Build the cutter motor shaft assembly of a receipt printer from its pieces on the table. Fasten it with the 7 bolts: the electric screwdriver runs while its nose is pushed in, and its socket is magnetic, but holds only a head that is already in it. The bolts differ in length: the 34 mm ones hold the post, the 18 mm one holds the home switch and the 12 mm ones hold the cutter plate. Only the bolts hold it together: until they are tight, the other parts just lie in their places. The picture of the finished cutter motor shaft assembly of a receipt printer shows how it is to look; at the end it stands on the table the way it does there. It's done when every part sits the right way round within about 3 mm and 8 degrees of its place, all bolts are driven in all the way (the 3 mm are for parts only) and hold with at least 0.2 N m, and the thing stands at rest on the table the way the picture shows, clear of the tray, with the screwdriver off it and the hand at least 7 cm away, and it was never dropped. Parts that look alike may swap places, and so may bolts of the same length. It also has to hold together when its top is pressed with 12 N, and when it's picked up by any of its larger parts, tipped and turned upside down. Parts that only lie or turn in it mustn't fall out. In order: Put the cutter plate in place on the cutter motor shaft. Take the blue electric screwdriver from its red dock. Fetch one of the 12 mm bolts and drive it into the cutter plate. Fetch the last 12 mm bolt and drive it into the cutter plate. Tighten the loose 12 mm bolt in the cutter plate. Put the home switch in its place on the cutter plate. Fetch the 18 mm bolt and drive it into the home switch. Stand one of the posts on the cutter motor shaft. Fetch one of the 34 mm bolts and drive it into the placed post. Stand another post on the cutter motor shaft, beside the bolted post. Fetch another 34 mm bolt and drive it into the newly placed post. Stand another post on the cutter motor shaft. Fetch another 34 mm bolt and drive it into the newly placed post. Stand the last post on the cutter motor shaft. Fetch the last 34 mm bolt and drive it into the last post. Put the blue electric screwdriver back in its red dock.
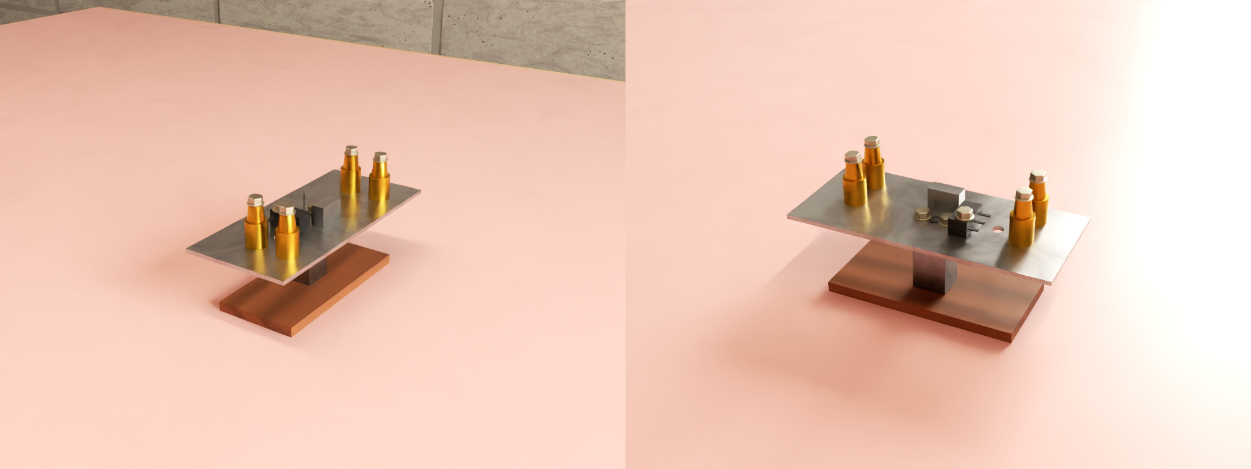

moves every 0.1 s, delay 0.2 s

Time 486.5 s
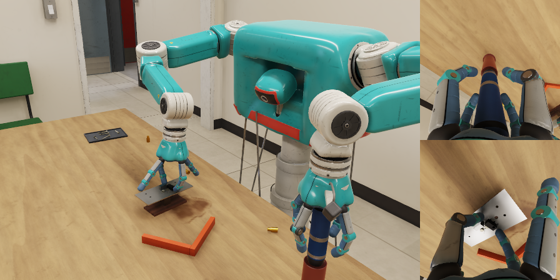C522 R471624474490599491571501429032t500477623i596500609m500523623r404500609e453554546 L542598382499600499416499446060t500536623i536500623m500463623r463500623e613529394

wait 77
L500499500501500499500
hold
hold
hold
Lt500493500i493500500m500507500r508500500
Lt500488500i489500500m500511500r512500500
Lt500488500i489500500m500511500r512500500
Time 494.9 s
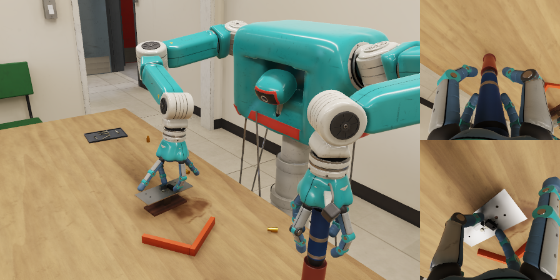C522 R471624474490599491571501429032t500477623i596500608m500522623r404500609e453554546 L542598382500600500416500446060t500536623i536500623m500463623r463500623e612529393

Lt500488500i489500500m500511500r512500500
Lt500488500i489500500m500511500r513500500
Lt500488500i489500500m500511500r513500500
Lt500499500i489500500m500511500r506500500
Lt500494496i492500496m500508496r509500495
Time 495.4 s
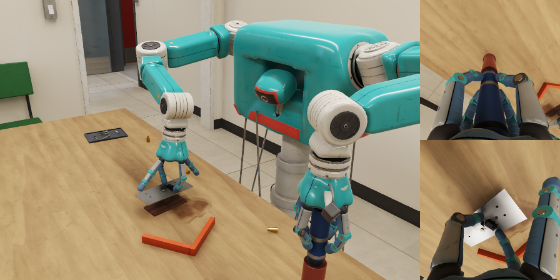C522 R471624474490599491571501429032t500477623i596500608m500522623r404500609e453554546 L542598382500600500416500446030t500520623i523500623m500477623r478500624e612529393

Lt500481488i475500484m500526484r527500482
Lt500470480i463500470m500537470r539500468
Lt500468477i459500465m500540465r541500463
Lt500469477m500540465
hold
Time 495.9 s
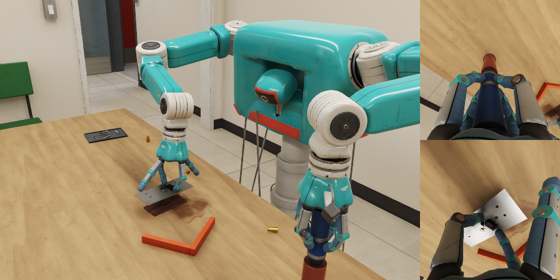C522 R471624474490599491571501429032t500477623i596500608m500522623r404500609e453554546 L542598382500600500416500446024t500518623i520500623m500480623r482500623e612529393

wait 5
Li460500465
hold
hold
Rt500496502m500504502
Rt500484504m500517504
Rt500468505m500533504
Rt500459501m500539502
Rt500467497m500533498
Rt500480495m500524495
Rt500490497
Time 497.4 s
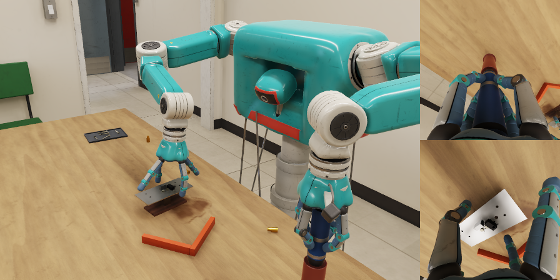C522 R471624474490599491571501429098t500442628i596500608m500554628r404500609e453554546 L542598382500600500416500446024t500518623i519500623m500480623r482500623e612529393

hold
Rt500497499
Rt500498499 Lm500540465
hold
Rt500500499
